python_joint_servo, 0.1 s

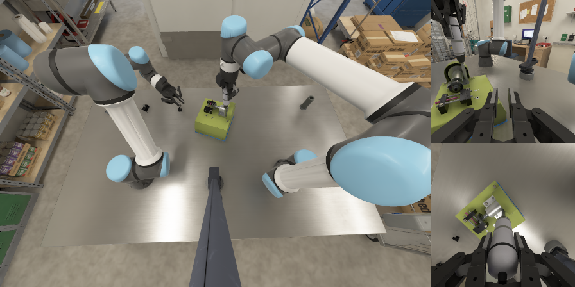R joints 31 -5 102 97 90 -90, 384 -73 297, 0 0 -100, -86 -51 0, 34. L joints -7 24 99 43 52 5, 420 180 204, -70 -70 -13, -70 71 0, 17. Camera -102 -2 840, 39 -1 -92, -3 -100 0
right.servo_j([0.534, -0.080, 1.778, 1.700, 1.570, -1.567])
right.gripper.move(0.034)
left.servo_j([-0.119, 0.425, 1.734, 0.748, 0.913, 0.096])
left.gripper.move(0.017)

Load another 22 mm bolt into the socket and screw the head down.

right.servo_j([0.535, -0.079, 1.787, 1.712, 1.571, -1.562])
right.gripper.move(0.025)
left.gripper.move(0.016)
